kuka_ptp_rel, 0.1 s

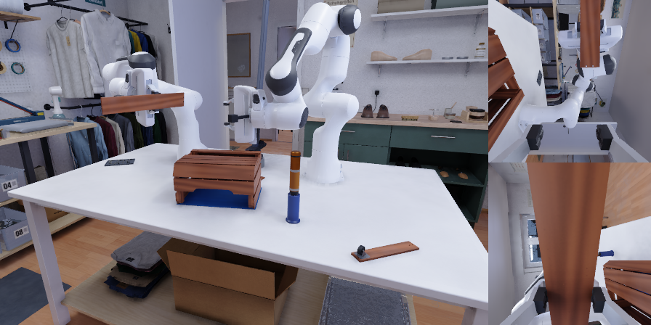R joints 100 -71 -77 146 30 3 -189, 560 -151 383, 34 93 -14, -5 -13 -99, 49. L joints 21 -10 -2 153 105 79 -55, 419 52 329, 0 -100 0, -1 0 100, 62. Camera 1372 522 468, -88 -37 -29, -39 92 -1

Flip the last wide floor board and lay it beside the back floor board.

R: PTP_REL {A1 2.37, A2 -1.62, A3 -1.28, A4 0.01, A5 -1.19, A6 1.30, A7 -1.18}
R: GRIP(38.6)
